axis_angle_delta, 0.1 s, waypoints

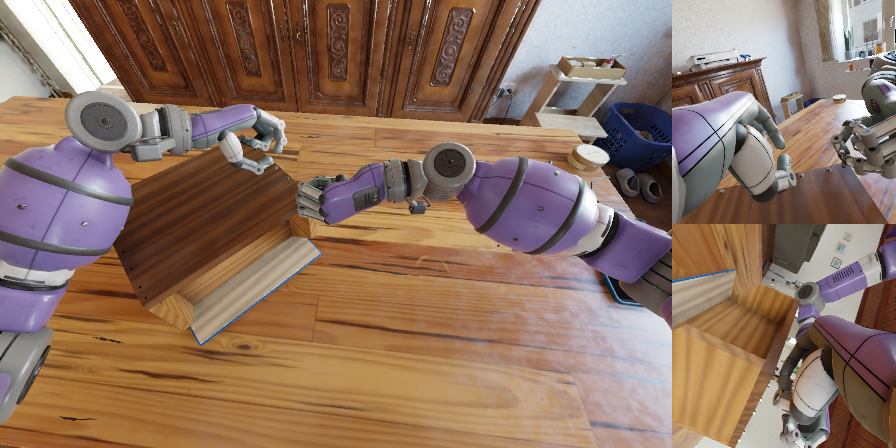R 474 -6 220, 69 68 -23, -70 71 0, 0, tips 18 39 106, 19 51 108, 7 43 71, -10 40 64. L 527 31 245, -6 -56 -82, -62 67 -41, 2, tips 17 -35 106, 18 -59 108, 6 -43 74, -10 -40 66. Base. Head -9 54. Camera 158 -12 546, 58 -9 -81, -16 -99 0

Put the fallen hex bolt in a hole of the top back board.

right position: 0.0 0.0 -0.1; rotation: 0.37 0.91 0.20 0.5; thumb: 0.0 0.1 -0.1; index: 0.0 -0.1 -0.1; middle: 0.0 0.0 0.0; ring: 0.0 0.0 0.0
left position: 0.0 0.0 0.0; thumb: 0.0 -0.1 -0.1; index: 0.0 0.0 0.0; middle: 0.0 0.0 0.0; ring: 0.0 0.0 0.0
base: 0.0 0.0 0.0
